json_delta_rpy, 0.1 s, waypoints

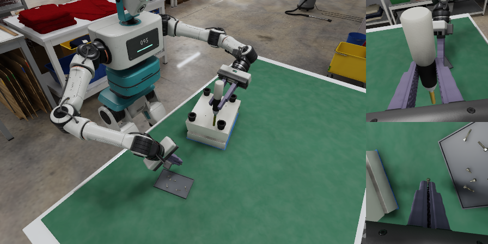R 549 -251 72, 12 56 -82, -28 -77 -57, 2. L 594 -65 285, -1 -89 -46, -100 1 0, 29. Base. Camera 916 -694 840, -45 58 -68, 79 61 0

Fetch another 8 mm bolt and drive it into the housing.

{"right": {"position": {"x": 16.8, "y": 31.0, "z": 7.5}, "rotation": {"roll": 3.6, "pitch": -18.6, "yaw": 14.7}, "grip": 0.00}, "left": {"position": {"x": 26.8, "y": -40.9, "z": -25.4}, "rotation": {"roll": -0.3, "pitch": -0.1, "yaw": 4.1}, "grip": 0.00}}
